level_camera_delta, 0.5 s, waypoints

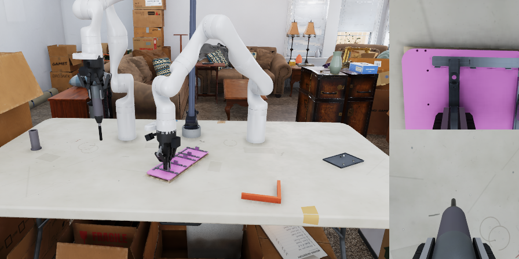R -389 277 1232, -1 100 1, -99 -1 16, 38. L -107 538 1127, -1 100 0, 49 0 87, 7. Camera 585, 0 33 94, 100 0 0

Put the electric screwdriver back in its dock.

R316487582500500499490 L500501500500500500493
